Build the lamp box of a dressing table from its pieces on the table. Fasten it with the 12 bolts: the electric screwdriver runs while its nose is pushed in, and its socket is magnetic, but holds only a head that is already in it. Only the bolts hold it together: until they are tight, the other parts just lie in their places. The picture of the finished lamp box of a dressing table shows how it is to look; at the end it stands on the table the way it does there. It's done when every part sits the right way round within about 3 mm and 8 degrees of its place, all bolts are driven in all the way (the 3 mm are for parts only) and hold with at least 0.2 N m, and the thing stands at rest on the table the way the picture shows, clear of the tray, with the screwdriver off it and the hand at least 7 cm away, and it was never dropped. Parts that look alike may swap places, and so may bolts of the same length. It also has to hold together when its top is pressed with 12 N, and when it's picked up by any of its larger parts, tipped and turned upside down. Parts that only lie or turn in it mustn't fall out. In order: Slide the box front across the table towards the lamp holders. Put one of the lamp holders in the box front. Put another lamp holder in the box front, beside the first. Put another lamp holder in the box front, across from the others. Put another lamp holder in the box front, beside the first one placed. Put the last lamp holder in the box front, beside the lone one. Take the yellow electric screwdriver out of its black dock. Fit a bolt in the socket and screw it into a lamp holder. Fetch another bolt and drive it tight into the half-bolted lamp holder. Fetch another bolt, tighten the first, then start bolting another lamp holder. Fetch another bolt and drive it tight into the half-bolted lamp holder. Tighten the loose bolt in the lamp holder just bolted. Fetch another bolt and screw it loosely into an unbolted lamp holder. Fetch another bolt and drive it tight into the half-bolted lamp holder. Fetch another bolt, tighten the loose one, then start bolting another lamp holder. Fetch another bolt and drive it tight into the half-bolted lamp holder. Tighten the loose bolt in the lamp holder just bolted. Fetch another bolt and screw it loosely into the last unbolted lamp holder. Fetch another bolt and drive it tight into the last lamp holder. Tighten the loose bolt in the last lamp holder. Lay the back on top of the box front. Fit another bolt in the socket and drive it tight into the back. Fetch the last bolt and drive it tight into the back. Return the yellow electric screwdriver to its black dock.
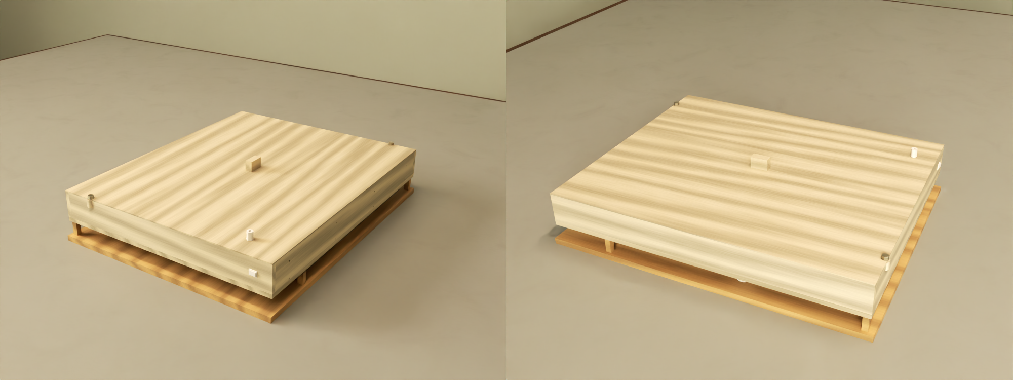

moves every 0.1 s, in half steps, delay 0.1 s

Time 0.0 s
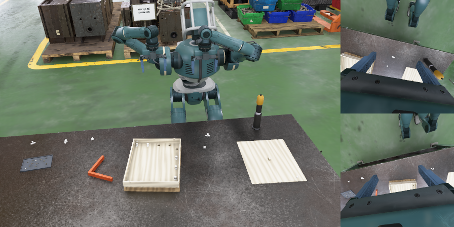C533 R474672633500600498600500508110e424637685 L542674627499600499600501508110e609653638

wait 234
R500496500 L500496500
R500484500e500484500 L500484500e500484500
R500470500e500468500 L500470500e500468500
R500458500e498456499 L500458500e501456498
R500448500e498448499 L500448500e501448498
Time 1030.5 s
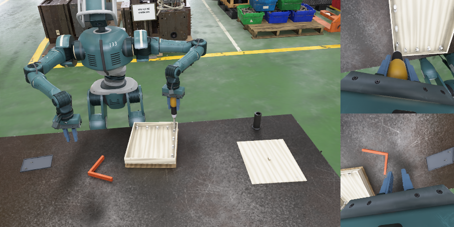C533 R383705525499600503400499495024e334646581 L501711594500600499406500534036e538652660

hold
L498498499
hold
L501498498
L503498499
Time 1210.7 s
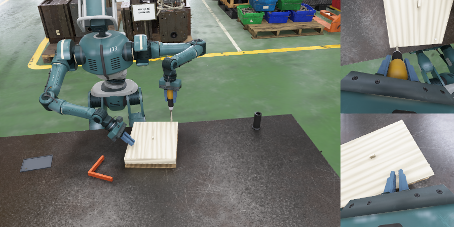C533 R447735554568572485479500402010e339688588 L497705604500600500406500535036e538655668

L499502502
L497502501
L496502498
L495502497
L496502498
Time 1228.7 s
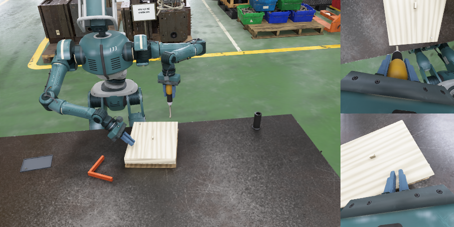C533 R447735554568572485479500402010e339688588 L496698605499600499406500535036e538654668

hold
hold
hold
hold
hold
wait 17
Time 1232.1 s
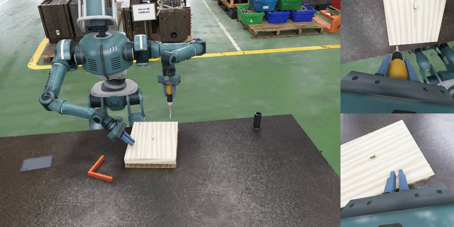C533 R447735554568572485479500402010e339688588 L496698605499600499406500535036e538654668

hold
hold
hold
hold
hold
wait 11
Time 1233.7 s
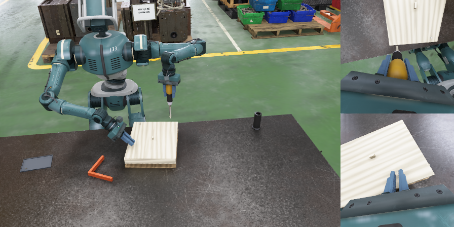C533 R447735554568572485479500402010e339688588 L496698605499600499406500535036e538654668

hold
hold
hold
hold
hold
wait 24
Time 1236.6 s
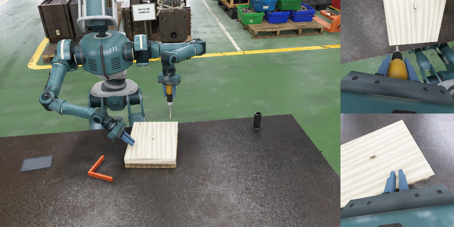C533 R447735554568572485479500402010e339688588 L496698605499600499406500535036e538654668

hold
hold
hold
hold
hold
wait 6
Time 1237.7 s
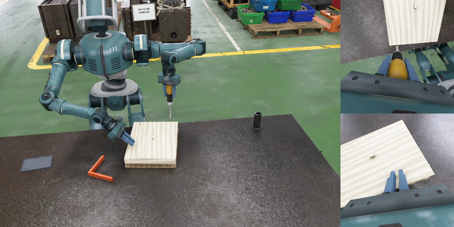C533 R447735554568572485479500402010e339688588 L496698605499600499406500535036e538654668

hold
hold
hold
hold
hold
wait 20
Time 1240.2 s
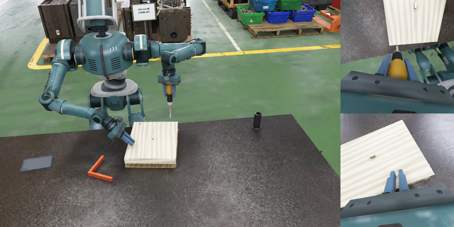C533 R447735554568572485479500402010e339688588 L496698605499600499406500535036e538654668

hold
hold
hold
hold
hold
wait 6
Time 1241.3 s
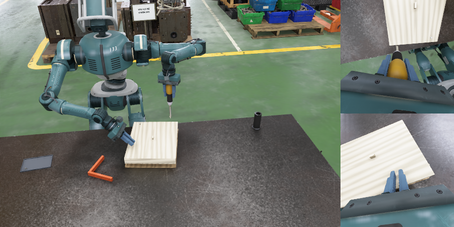C533 R447735554568572485479500402010e339688588 L496698605499600499406500535036e538654668

hold
hold
hold
hold
hold
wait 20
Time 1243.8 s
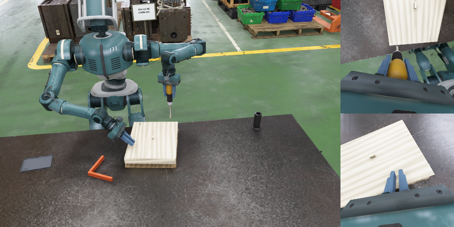C533 R447735554568572485479500402010e339688588 L496698605499600499406500535036e538654668

hold
hold
hold
hold
hold
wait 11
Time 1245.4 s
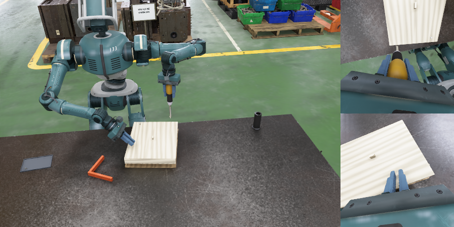C533 R447735554568572485479500402010e339688588 L496698605499600499406500535036e538654668

hold
hold
hold
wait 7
L501502498
L502506496
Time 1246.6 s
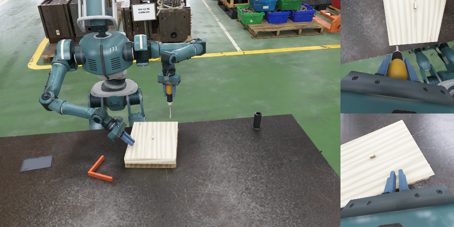C533 R447735554568572485479500402010e339688588 L496698605499600499406500535036e538654668

L503508495
L503508495
L502508496
L501508498
L501506498
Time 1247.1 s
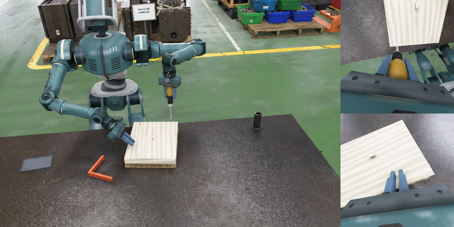C533 R447735554568572485479500402010e339688588 L496700604499600499406500535036e538655667

L502506501
L502506501
L502506501
hold
L502500501
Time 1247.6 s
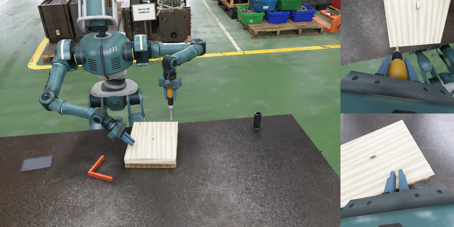C533 R447735554568572485479500402010e339688588 L497703604499600499406500535036e538655668

L501500503
L499500502
L497498501
L496498498
L496498498
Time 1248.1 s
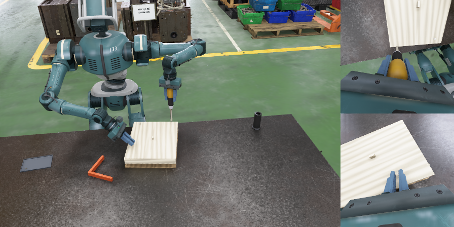C533 R447735554568572485479500402010e339688588 L497703604499600499406500535036e538655668

hold
L501500498
hold
L503500499
L502498501
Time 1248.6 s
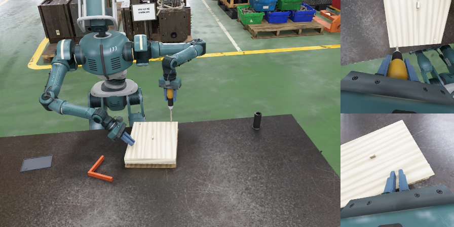C533 R447735554568572485479500402010e339688588 L497703604499600499406500535036e538655668

L501498503
hold
L499498502
L497498501
L496498498
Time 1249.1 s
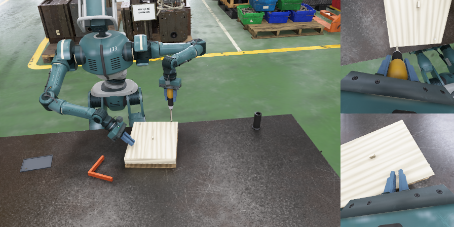C533 R447735554568572485479500402010e339688588 L497703604499600499406500535036e538655668

hold
L499498497
L501498498
L503500499
L504500502
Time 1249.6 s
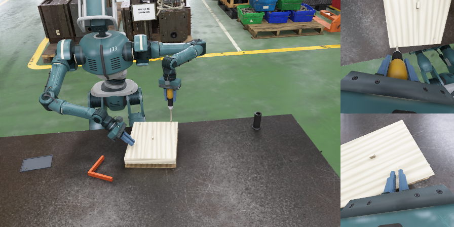C533 R447735554568572485479500402010e339688588 L497703604499600499406500535036e538655667

L503498504
hold
L501498498
L499498497
L497498496
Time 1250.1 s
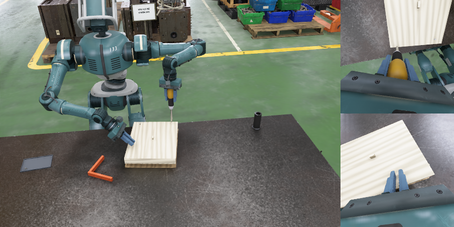C533 R447735554568572485479500402010e339688588 L497704604499600499406500535036e538655668

L497500496
hold
L500502500
L500504500
hold
L501504503
L501500498
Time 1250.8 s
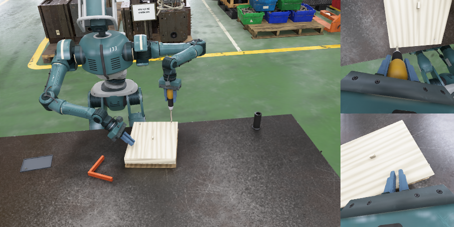C533 R447735554568572485479500402010e339688588 L497704603499600499406500535036e538655667

hold
hold
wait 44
L500500500
L500496500
L500494500
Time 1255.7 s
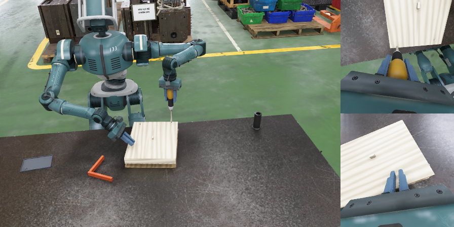C533 R447735554568572485479500402010e339688588 L497704603499600499406500535036e538655667

L499494502
hold
L500498504
hold
hold
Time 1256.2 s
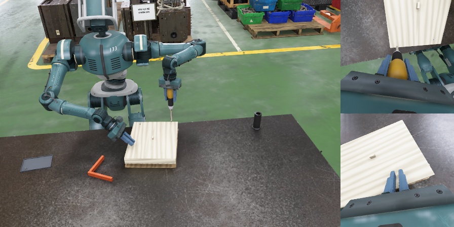C533 R447735554568572485479500402010e339688588 L497703603499600499406500535036e538655668

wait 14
L498498499
L496498500
L498498499
hold
L502500501
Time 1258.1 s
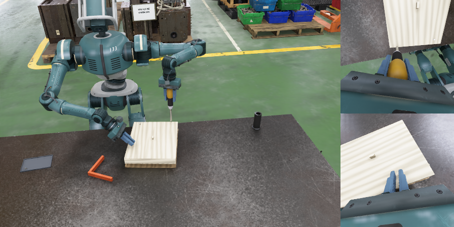C533 R447735554568572485479500402010e339688588 L496703604499600499406500535036e538655667

L503500504
L502500505
L500500504
L498500504
L496498503
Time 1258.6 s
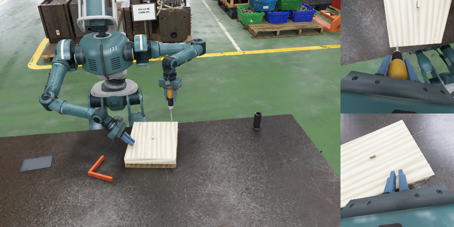C533 R447735554568572485479500402010e339688588 L497704604499600499406500535036e538655668

L498498499
L498498495
L500498496
L502498496
L503498499
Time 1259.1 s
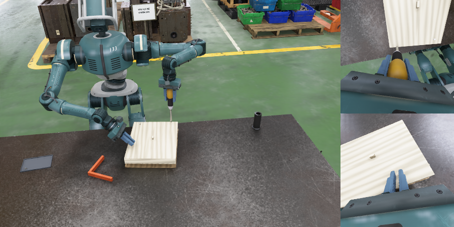C533 R447735553568572485479500402010e339688588 L496704604499600499406500535036e538655668

L504498502
hold
L498498504
L496500503
L496500503
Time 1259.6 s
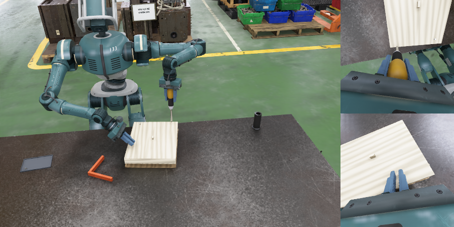C533 R447735554568572485479500402010e339688588 L497704604499600499406500535036e538655668

L496500500
L497500496
L498500495
L500500496
L503500499
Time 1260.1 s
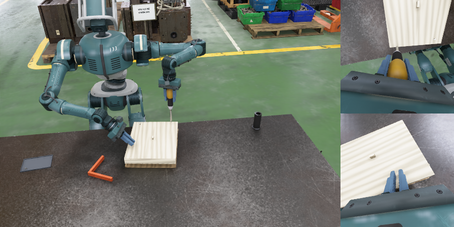C533 R447735554568572485479500402010e339688588 L496704604500600499406500535036e538655667

L504502500
L504500502
hold
hold
L499502502
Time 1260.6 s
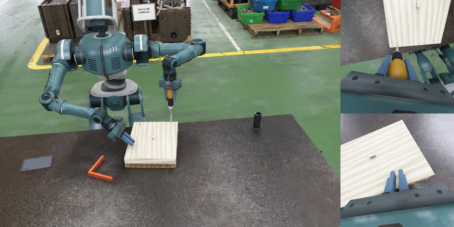C533 R447735554568572485479500402010e339688588 L497704604499600499406499535036e538655668

L497502501
hold
L501504498
hold
hold
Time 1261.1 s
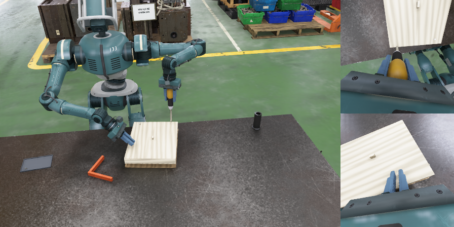C533 R447735554568572485479500402010e339688588 L496704604499600499406500535036e538655668

L500506500
L500498500
hold
hold
hold
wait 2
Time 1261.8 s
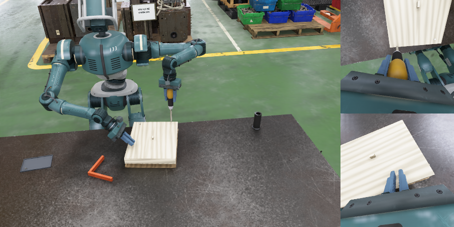C533 R447735554568572485479500402010e339688588 L497704604499600499406500535036e538655668

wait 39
L502500501
L504500502
L503500504
L500500504
L497498501
L496498498
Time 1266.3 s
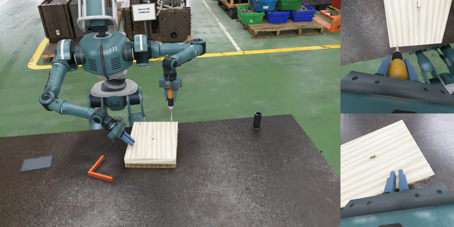C533 R447735554568572485479500402010e339688588 L497704604499600498406500535036e538654669

L499498497
L502498496
L502498496
L501498498
L502498501
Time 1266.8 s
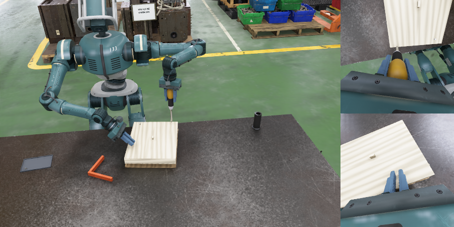C533 R447735554568572485479500402010e339688588 L497704604499600499406500535036e538655668

hold
L501498503
L500498504
L498498504
L497498501
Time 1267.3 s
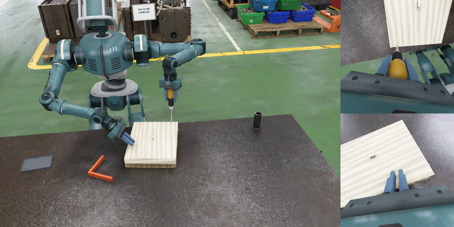C533 R447735553568572485479500402010e339688588 L497704604499600498406500535036e538654669

L498498499
L499498497
L501498498
hold
hold
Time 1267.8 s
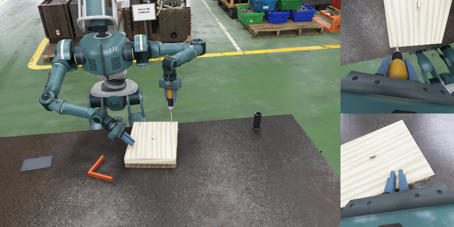C533 R447735554568572485479500402010e339688588 L497704604499600499406500535036e538655668

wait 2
L502500501
L500502500
L500502500
L500502500
L500502500
hold
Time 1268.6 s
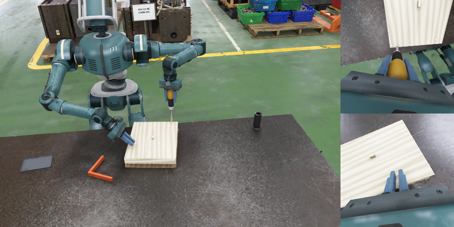C533 R447735554568572485479500402010e339688588 L497705604499600499406500535036e538655668

L500502500
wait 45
L500500500
L498500499
L495498497
hold
L497500496
L500498496
L504498497
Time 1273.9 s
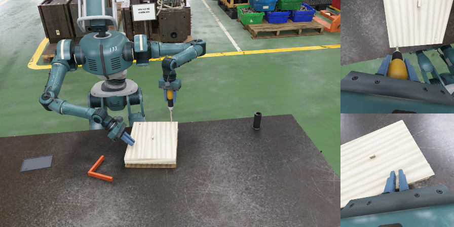C533 R447735554568572485479500402010e339688588 L496705604500600500406500535036e538655667

L505498498
L504498500
L503498504
L500498504
L499498506
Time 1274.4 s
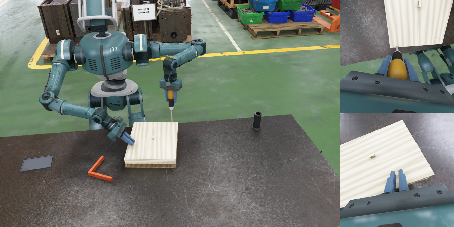C533 R447735553568572485479500402010e339688588 L497705604499600499406500535036e538655668

L497498505
L495498504
hold
L496500500
L496500498
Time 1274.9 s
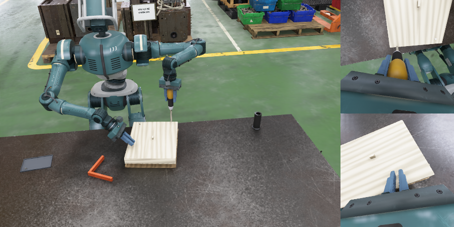C533 R447735553568572485479500402010e339688588 L497705605499600498406500535036e538654669

L497498496
hold
L500498496
L500498496
L501498494
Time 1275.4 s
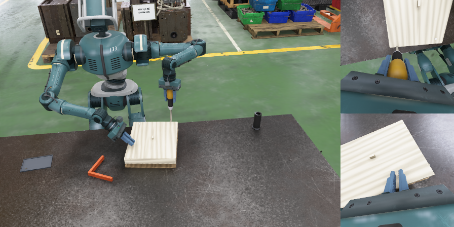C533 R447735554568572485479500402010e339688588 L496705604500600500406500535036e538655668

L504498497
L505498498
hold
L504498500
L504500502
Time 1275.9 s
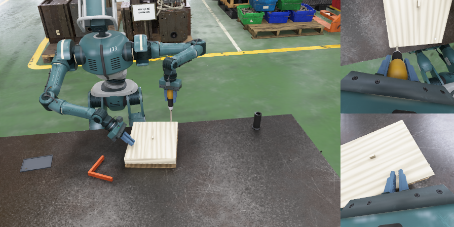C533 R447735554568572485479500402010e339688588 L497705604498600500406498535036e538655668

L501500503
L500500504
L498498504
L497498501
hold
